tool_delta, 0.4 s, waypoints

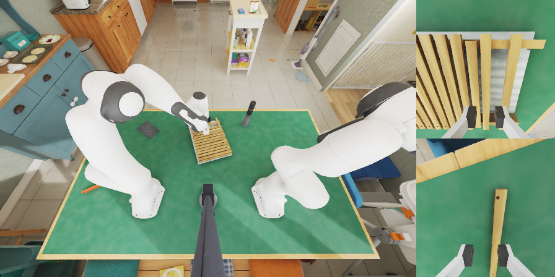R 738 847 308, -4 100 1, -27 0 -96, 32. L -34 798 562, 4 100 1, -28 1 96, 24. Head 0 60. Camera 1656, 0 87 50, 100 0 0

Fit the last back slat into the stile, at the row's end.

R542519516500504501500 L501500495500500500500 E500500
